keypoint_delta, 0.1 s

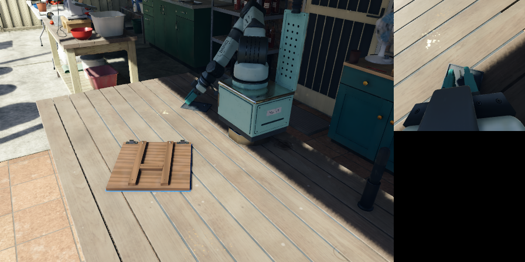R -46 697 1561, -64 77 -3, -5 0 100, 24. Camera 729, 0 49 87, 100 0 0

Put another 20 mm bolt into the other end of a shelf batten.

R500502501500500500500500500
